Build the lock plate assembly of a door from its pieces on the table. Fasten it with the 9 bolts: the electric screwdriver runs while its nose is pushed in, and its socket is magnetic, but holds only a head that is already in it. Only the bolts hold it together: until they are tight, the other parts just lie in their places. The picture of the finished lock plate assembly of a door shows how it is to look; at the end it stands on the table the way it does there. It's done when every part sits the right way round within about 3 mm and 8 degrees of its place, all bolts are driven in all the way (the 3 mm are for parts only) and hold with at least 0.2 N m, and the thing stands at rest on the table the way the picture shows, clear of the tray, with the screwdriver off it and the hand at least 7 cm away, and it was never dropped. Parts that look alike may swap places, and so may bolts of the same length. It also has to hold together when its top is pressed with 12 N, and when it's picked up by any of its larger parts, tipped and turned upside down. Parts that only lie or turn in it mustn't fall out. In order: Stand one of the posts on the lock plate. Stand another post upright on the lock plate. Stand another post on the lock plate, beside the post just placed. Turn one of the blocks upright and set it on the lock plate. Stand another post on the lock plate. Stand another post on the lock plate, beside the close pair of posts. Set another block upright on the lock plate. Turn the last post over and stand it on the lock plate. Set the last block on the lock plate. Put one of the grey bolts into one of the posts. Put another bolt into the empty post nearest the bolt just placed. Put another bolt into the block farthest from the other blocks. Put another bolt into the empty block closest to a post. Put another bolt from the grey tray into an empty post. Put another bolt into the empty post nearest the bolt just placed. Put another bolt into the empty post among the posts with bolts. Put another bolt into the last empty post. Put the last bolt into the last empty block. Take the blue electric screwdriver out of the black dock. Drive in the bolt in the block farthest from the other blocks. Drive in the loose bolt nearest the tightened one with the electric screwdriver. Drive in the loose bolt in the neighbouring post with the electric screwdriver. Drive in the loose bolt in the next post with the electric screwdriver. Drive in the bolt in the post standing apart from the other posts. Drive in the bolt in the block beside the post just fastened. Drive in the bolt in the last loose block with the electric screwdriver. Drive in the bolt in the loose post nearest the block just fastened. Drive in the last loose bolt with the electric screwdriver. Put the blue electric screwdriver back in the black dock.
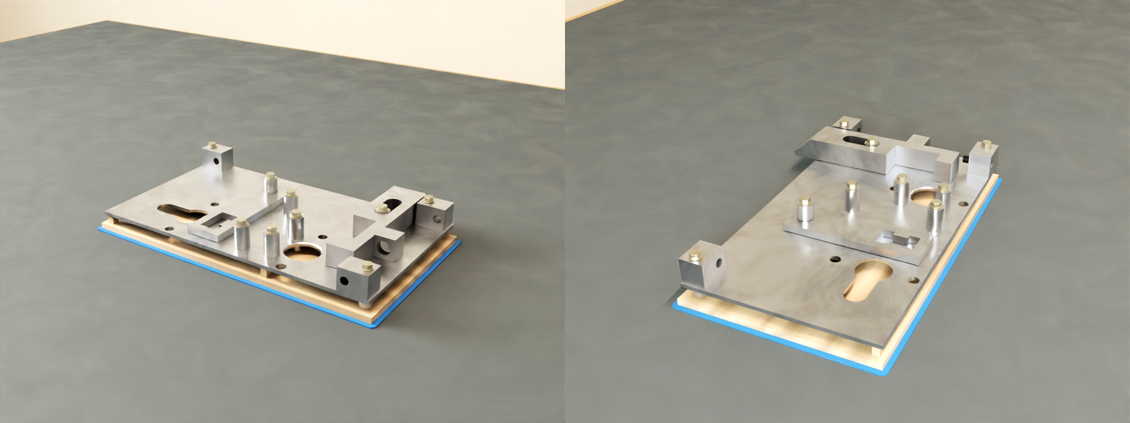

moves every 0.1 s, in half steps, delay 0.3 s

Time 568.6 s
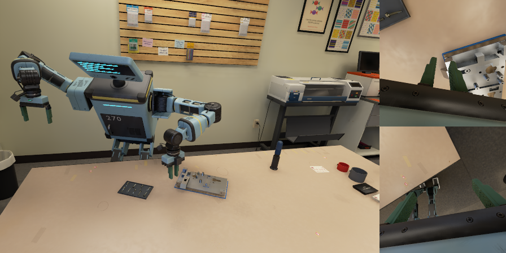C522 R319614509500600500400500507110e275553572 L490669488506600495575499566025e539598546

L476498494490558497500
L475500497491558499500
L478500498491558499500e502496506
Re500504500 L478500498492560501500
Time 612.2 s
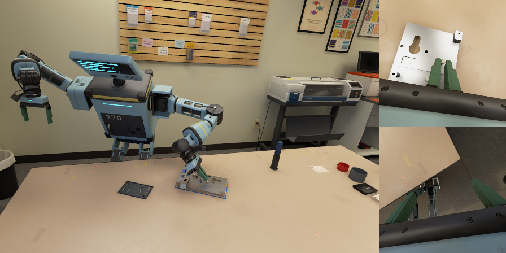C522 R319615509500600500400500507110e275552572 L534670488566572481476497403008e543605556

L500510500
L500510500
L500512500
L500512500
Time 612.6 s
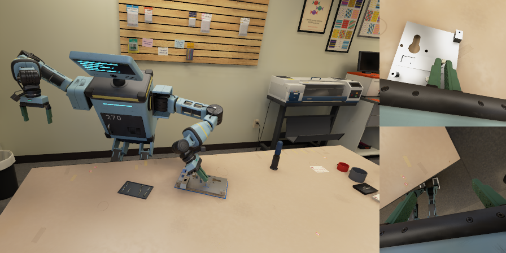C522 R319615509500600500400500507110e275552572 L534671489566572481476497403008e543605555

L501512502
L501508502
L500506500
hold
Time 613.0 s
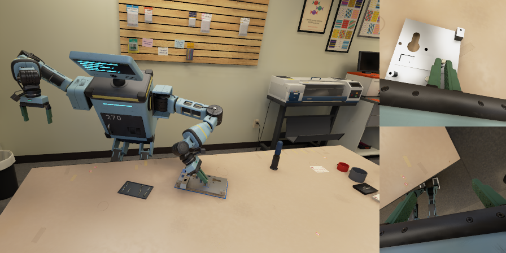C522 R319615509500600500400500507110e275552572 L534674488566572481476497403008e542606555

hold
L500500500
hold
hold
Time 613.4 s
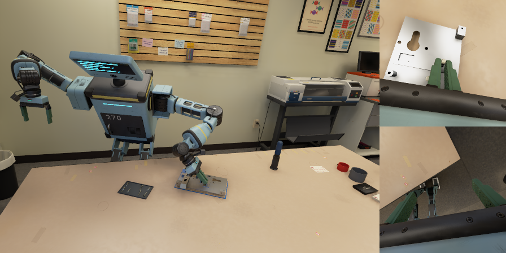C522 R319615509500600500400500507110e275552572 L534675489566572481475497403008e542606555

hold
hold
hold
hold
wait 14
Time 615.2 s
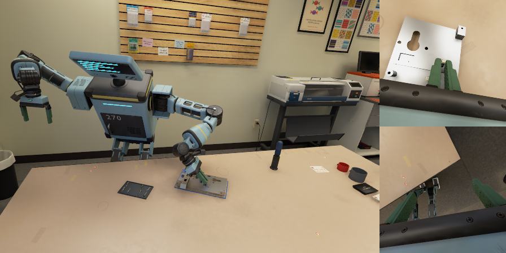C522 R319615509500600500400500507110e275552572 L534675489566572481476497403008e542606555

hold
L500500500500500500504
hold
hold
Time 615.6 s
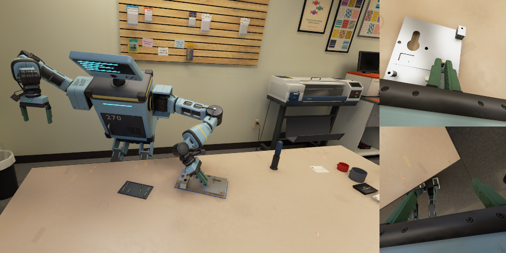C522 R319615509500600500400500507110e275552572 L534675489566572481476497403008e542606555

L502490499
L499476498
L486462497500496504500
L470458494502488510513
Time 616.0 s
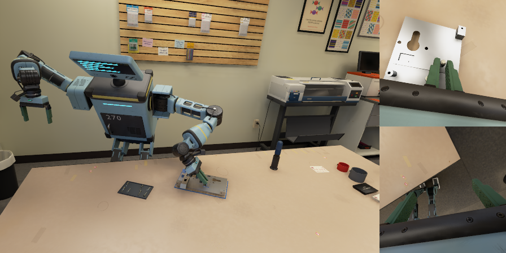C522 R319615509500600500400500507110e275552572 L534675489566572481475497403012e542606555

L452464490504474522500e486484463
L437476485505462530500
L428484484503458535500
L423490484500456539500
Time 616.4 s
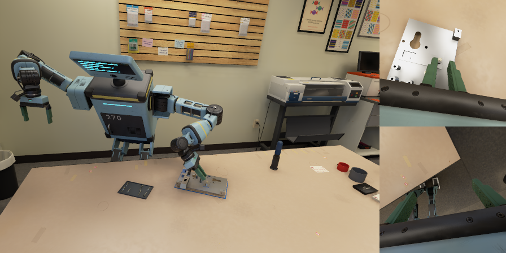C522 R319615509500600500400500507110e275552572 L529667488563576486482497402026e542605554

L427498487497454537500
L429500486494456536500
L429500486491456538500
L429498488486456537500
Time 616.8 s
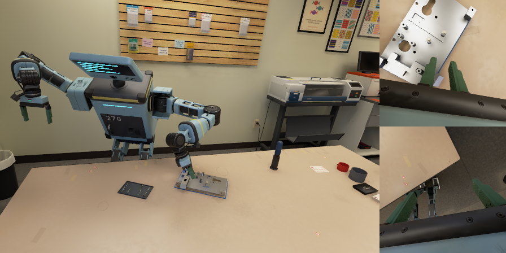C522 R319614509500600500400500507110e275553572 L514664484542591503515497401025e538602544

L427502489483456534500
L427506487482456532500
L426508485480456531500e505502509
L427508483475454531500
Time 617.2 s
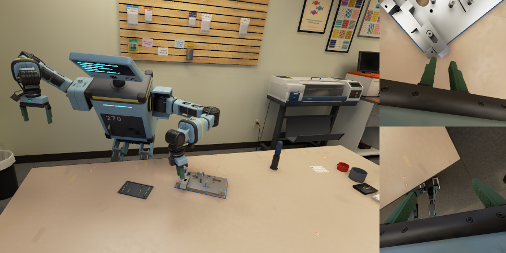C522 R319615509500600500400500507110e275553572 L498664482514599505547498412025e536603541

L427510483472456528500
L425512483471456526500
L425510481468456523500
L426512481467456519500
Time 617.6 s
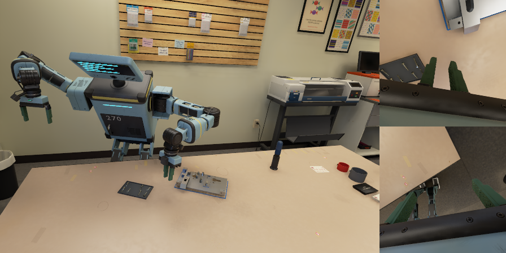C522 R319615509500600500400500507110e275553572 L482665478492599489574499433025e536604542

L425520481465456515500
L423526482466458513500
L429532486472466511500
L443534490479476508500
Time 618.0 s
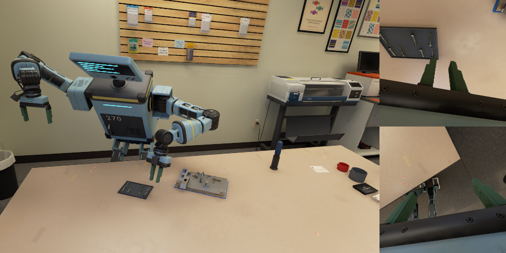C522 R319615509500600500400500507110e275553572 L466668474485592463592499461025e536608542

L466532496489488504500e474524476
L485526499
L496514501
hold
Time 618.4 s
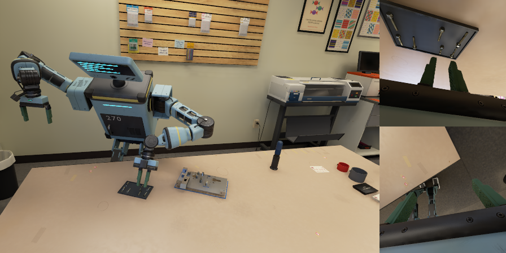C522 R319615509500600500400500507110e275553572 L452675471489582444598500482025e529616533

hold
hold
hold
hold
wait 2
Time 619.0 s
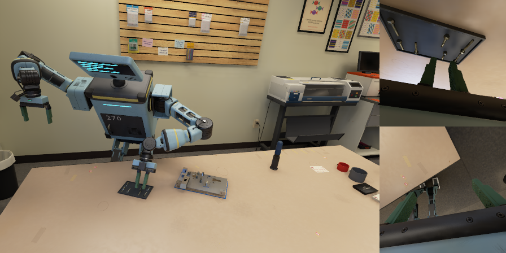C522 R319615509500600500400500507110e275553572 L451677472489582443598500482025e527618532

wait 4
L500502500500500500490
L497506499500506500500
L497510499500510500500
L499510498500508500500
L500510500
L500510500
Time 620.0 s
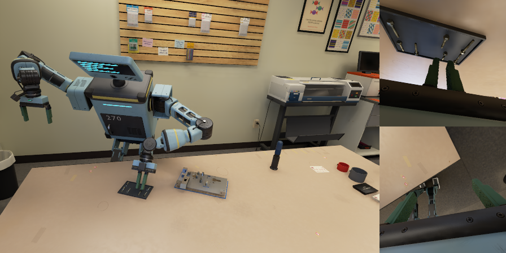C522 R319615509500600500400500507110e275553572 L451678471488582443598500479015e527618532

L500510500
L501510502
L501508502
hold
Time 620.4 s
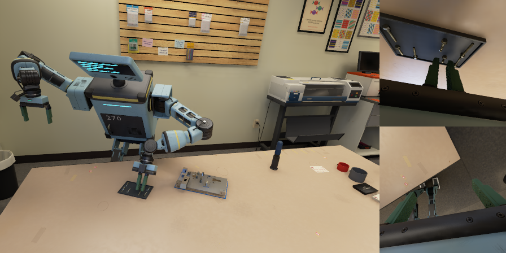C522 R319615509500600500400500507110e275553572 L451680471487582444597500477015e528619533

L500502500
L499504498
hold
hold
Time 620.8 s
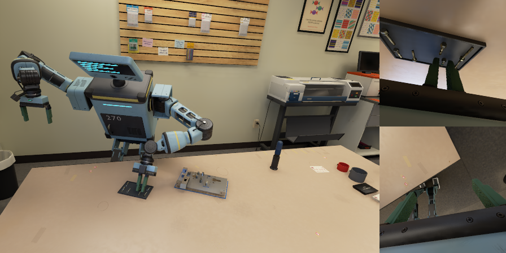C522 R319615509500600500400500507110e275553572 L451681471487582444597500477015e527619533

L502502499
L500504500
L500504500
L500500500
hold
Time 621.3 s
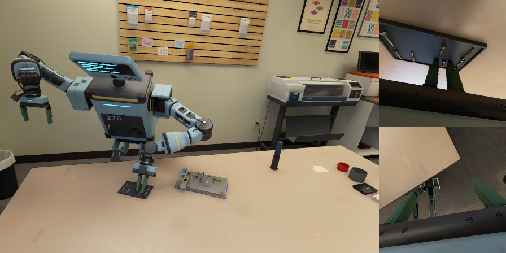C522 R319615509500600500400500507110e275553572 L451682471487582444597500477015e527620533

hold
hold
hold
hold
L500500500500500500491
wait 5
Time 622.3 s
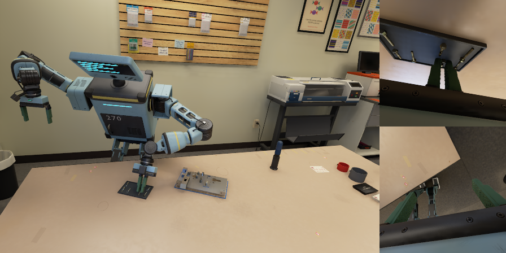C522 R319615509500600500400500507110e275553572 L451682471487582444597500477009e527620533

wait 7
L500494500
L500484500
L506468500502502499500
L519454499506504498500
L540448500513510495500
L569452502524518491500
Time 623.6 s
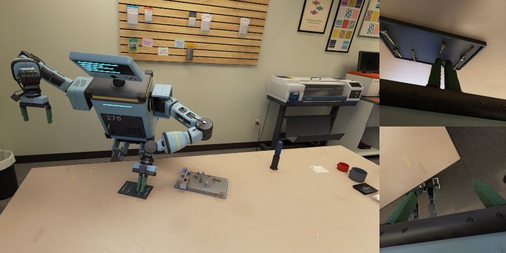C522 R319615509500600500400500507110e275553572 L451681471487582444597500477008e528619533

L589460503534524489500
L595468503539530485500
L598474504540532483500
L599476503541534478500e498472494
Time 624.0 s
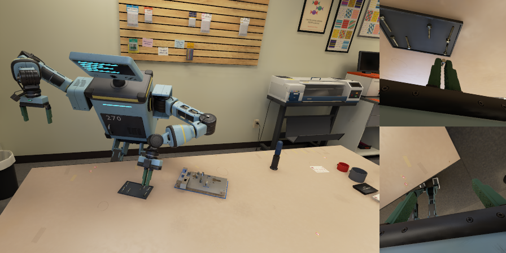C522 R319615509500600500400500507110e275553572 L460671471486587453595499470008e533611537

L604480504542534476500
L609484506541536472500
L614490506539536468500
L612492503536534465500
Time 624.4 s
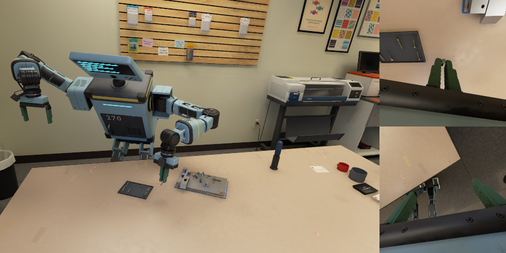C522 R319615509500600500400500507110e275553572 L481665472491598484586499449008e535605540

L610494503533534462500
L607498505532536460500e483490477
L609502506529536457500
L613502505526536456500
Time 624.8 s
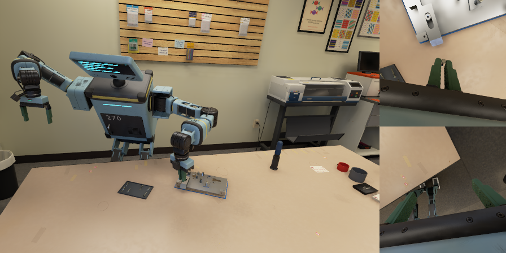C522 R319615509500600500400500507110e275552572 L505662473512599512570500428008e532602536

L615504504522534455500
L614510502517532455500
L601514501515528460500
L579518500510524470500
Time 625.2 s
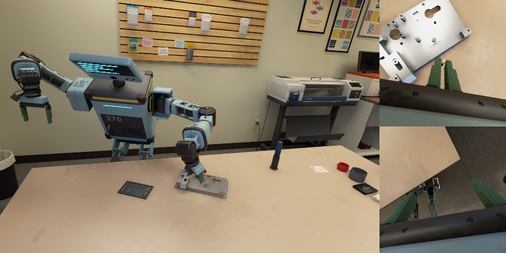C522 R319614509500600500400500507110e275554572 L528661474544586525549501413008e530601532

L556522502506516481500
L533522503502508489500
L515516501
hold
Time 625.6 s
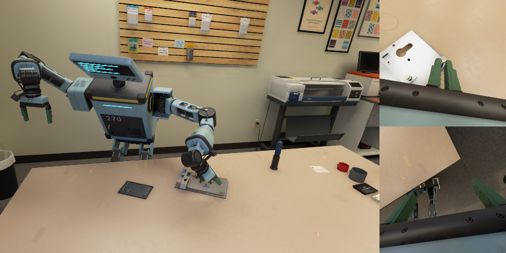C522 R319615509500600500400500507110e275553572 L549664475570568522530501405008e531603534

hold
hold
hold
hold
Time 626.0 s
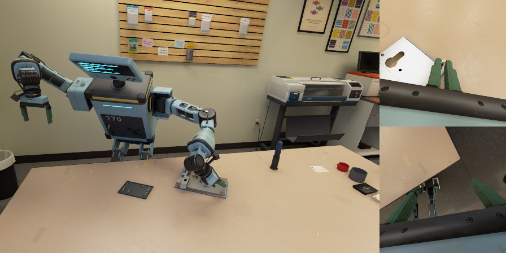C522 R319615509500600500400500507110e275553572 L554667475574565521527500404008e531605534

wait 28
L500502500501500502500
L502506499506500504500
L501510497506500504500
L499510498503500503500
L500508500
hold
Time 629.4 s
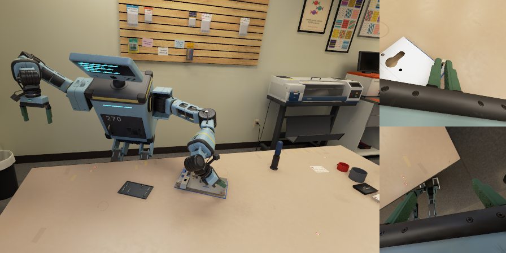C522 R319615509500600500400500507110e275553572 L554668475573565522527502404008e531605534

L500502500
L500502500
L500504500
hold
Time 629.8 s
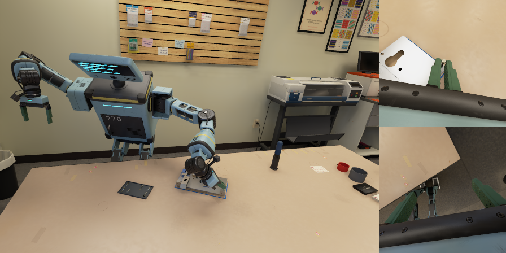C522 R319615509500600500400500507110e275553572 L554670475572566523527504404008e530606533

L500500500
hold
hold
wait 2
L500502500
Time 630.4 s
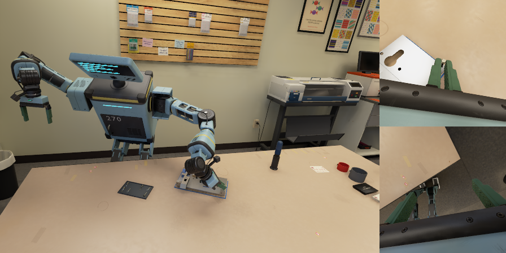C522 R319615509500600500400500507110e275553572 L554670475572566523527504404008e530606533

L500504500
L500506500
L500508500
L500510500
L500510500
L500510500
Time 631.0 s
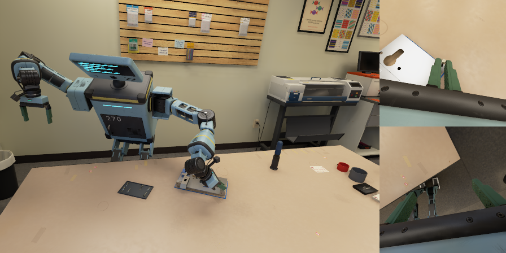C522 R319615509500600500400500507110e275553572 L554671475572566523527504404008e530606533

L500508500
L500506500
L500504500
hold
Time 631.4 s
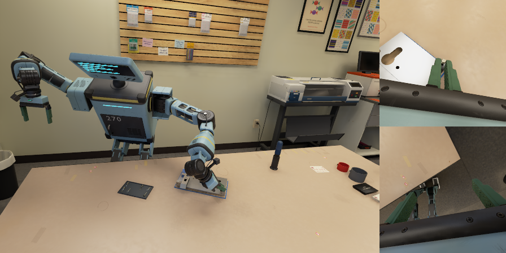C522 R319615509500600500400500507110e275553572 L554673475572566523527504404008e529607532

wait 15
L500500500500500500504
hold
hold
hold
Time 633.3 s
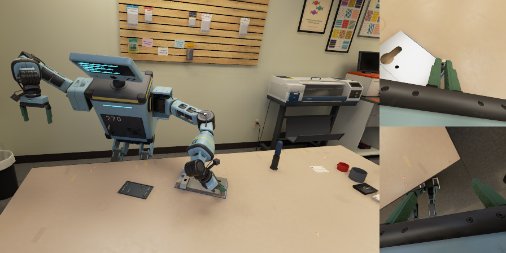C522 R319615509500600500400500507110e275553572 L554674475572566523527504404008e529608532

L501494502
L499484503
L489472500500498500500
L476462498499496503500
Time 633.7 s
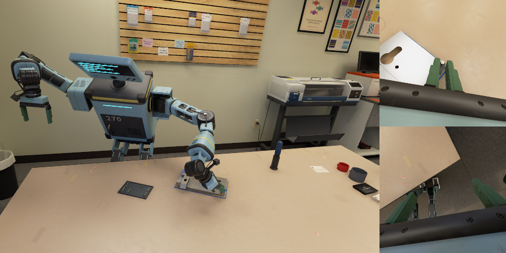C522 R319615509500600500400500507110e275553572 L554674475572566523527504404012e529608532

L452462499496490512513
L424470503493480522500
L403482504490474530500
L394490503486470535500
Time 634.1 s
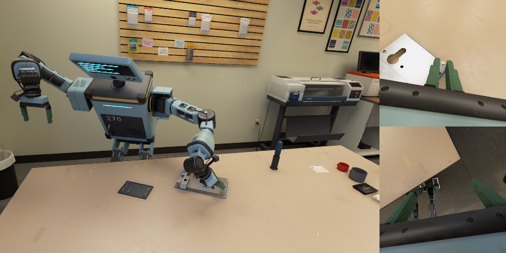C522 R319615509500600500400500507110e275553572 L552668475571566523528504404012e530605533

L392494502484468536500
L389496501481466535500e500494500
L389498499479466536500
L391500500477466534500
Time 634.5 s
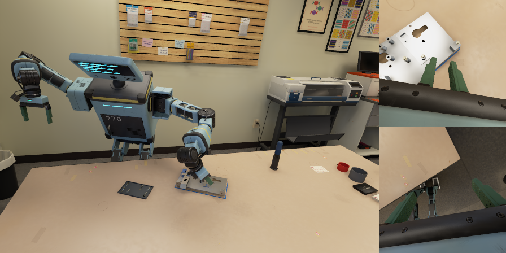C522 R319615509500600500400500507110e275553572 L533664476551581528543503410025e529604532

L392502502475466535500
L390504503474466533500
L390504503471466532500
L392504502471468530500e513504518
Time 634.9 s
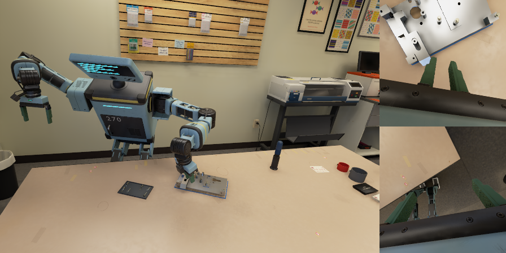C522 R319615509500600500400500507110e275554572 L509663476522595523563504422025e530603533

L395506499470468528500
L392506496469468526500
L392510498468468523500
L393514500467470521500
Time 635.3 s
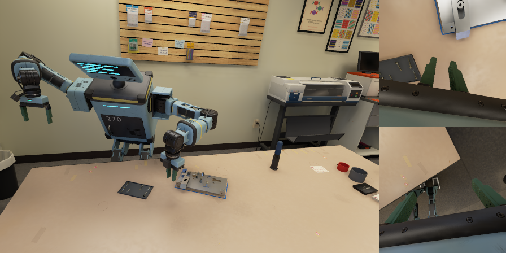C522 R319615509500600500400500507110e275554572 L486663476496600504579506439025e533605536

L393520500469472520500
L397522498468474518500e475522473
L399524499470476516500
L402526501471476513500
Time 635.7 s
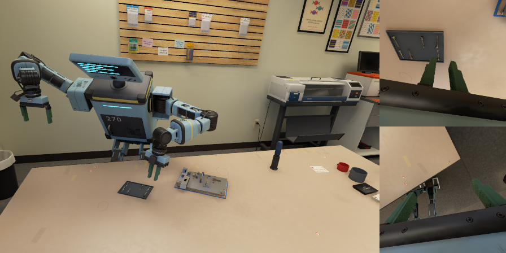C522 R319615509500600500400500507110e275554572 L463665476482596479590507457025e533608536

L413530503476480511500
L432530502481486507500e454540464
L456530502489492504500
L474524499
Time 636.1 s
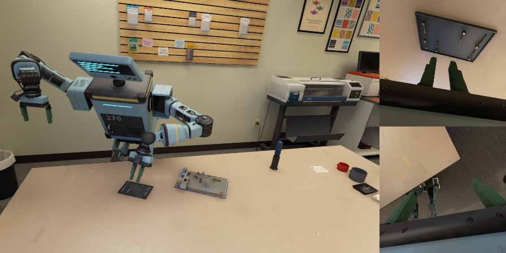C522 R319615509500600500400500507110e275553572 L441670476478586455595510472025e525615529

L489516498500500500500
hold
hold
hold
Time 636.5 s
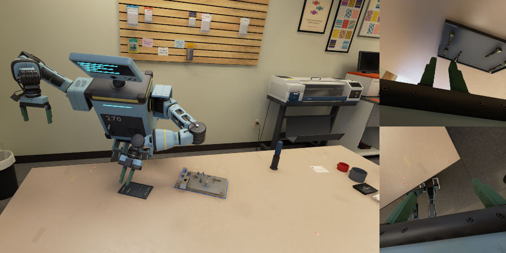C522 R319615509500600500400500507110e275553572 L430676476478581445597512478025e517622523

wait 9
L500502500500500500488
L500506500
L501512502
L501512502
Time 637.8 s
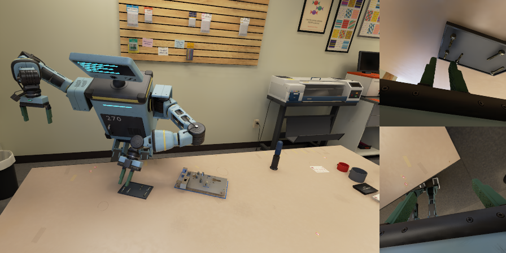C522 R319615509500600500400500507110e275553572 L430677476478581446597511477025e517622523

L500512500
L500510500
L500508500
L500506500
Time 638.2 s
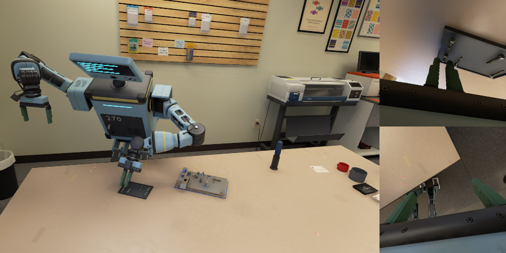C522 R319615509500600500400500507110e275553572 L430679476478581446597511477013e517623523

L502504499
L502504499
hold
L500504500
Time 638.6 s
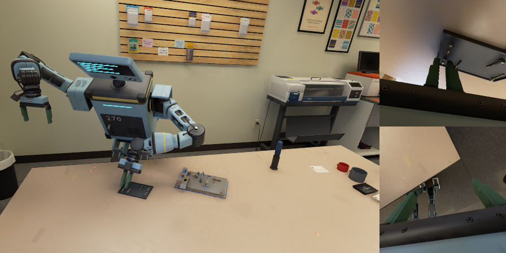C522 R319615509500600500400500507110e275553572 L430681476478581446597511477013e516624523

L500504500
L500504500
hold
L502504499
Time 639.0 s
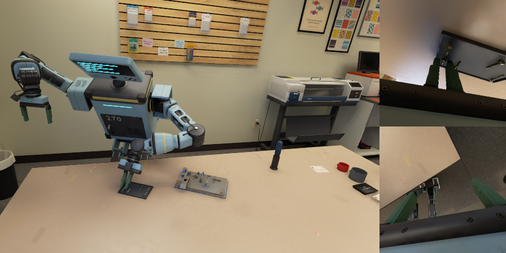C522 R319615509500600500400500507110e275553572 L430682476478581446597511477013e517625524

L503506501
L500500500
hold
hold
hold
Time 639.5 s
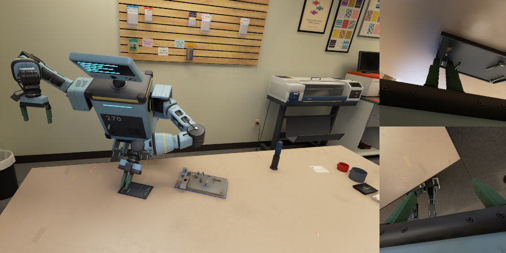C522 R319615509500600500400500507110e275553572 L430682476477581445597512477014e517625524

hold
hold
L501500502500502500493
hold
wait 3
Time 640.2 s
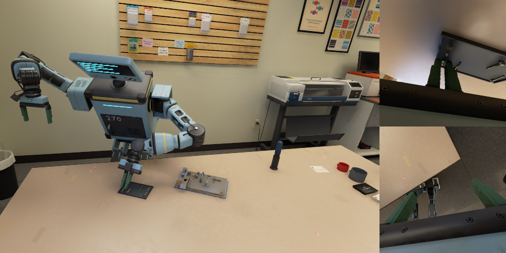C522 R319615509500600500400500507110e275553572 L430682476477581446597511477009e517625524

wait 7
L502496499
L502488499
L505472502502498499500
L513456506506494498500
L526450507514484497500
L546454508526472495500
